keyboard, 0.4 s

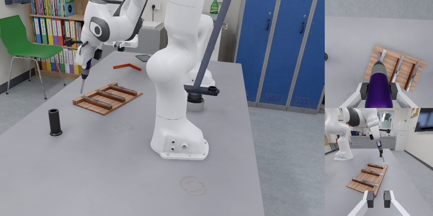R -234 432 1670, -19 10 -98, -98 0 19, 16. L -315 415 1271, -26 95 16, 21 -10 97, 35. Camera 632, 2 44 90, 100 -5 0

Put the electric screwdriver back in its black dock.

L> a25 r29 s75 k3 l5 x35
